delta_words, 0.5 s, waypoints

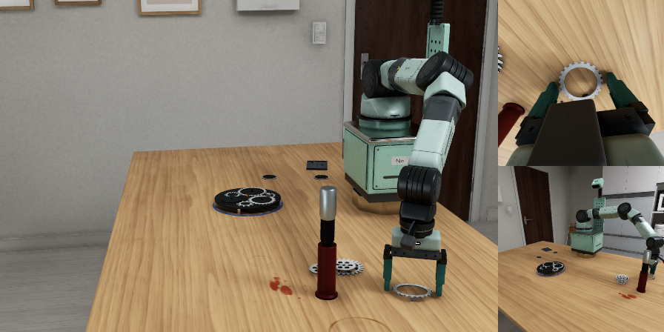R 336 577 1141, 0 100 0, 97 0 -26, 94. Camera 594, 0 26 97, 100 2 0

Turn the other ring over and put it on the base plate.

R down 1 close 3
